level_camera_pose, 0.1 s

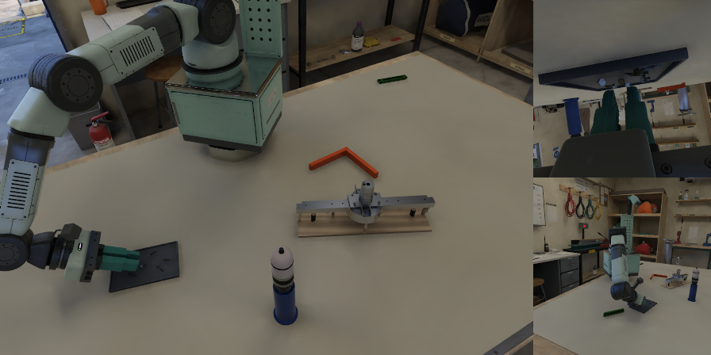R -336 638 444, 83 54 18, -21 0 98, 12. Camera 670, -5 68 73, 100 7 0
R416660361583554518479500598012

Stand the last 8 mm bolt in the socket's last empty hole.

R417660361582554518478500598012
